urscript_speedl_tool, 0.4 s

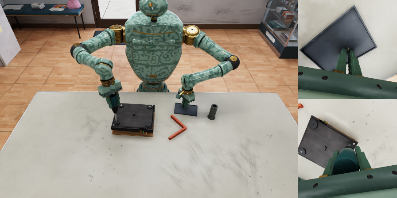R -181 771 797, 15 97 -20, -78 0 -62, 37. L 235 976 996, 0 100 0, -51 0 86, 7. Base. Camera 991, 0 68 74, 100 0 0

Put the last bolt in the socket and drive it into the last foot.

speedl(in_tool([0.000, 0.000, 0.000, 0.00, 0.00, 0.00]), a=5) # right
rq_move(191) # right
speedl(in_tool([0.001, -0.002, 0.000, 0.00, 0.00, 0.00]), a=5) # left
rq_move(255) # left
set_base([0.000, 0.000, 0.000])
